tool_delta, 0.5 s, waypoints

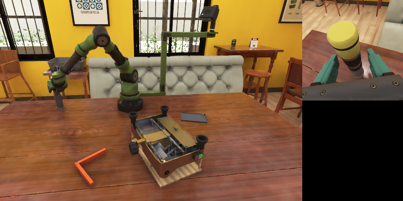R -580 405 1044, -49 57 65, 80 0 60, 66. Camera 535, 0 42 91, 100 -1 0

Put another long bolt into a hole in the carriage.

R498500466500500499500
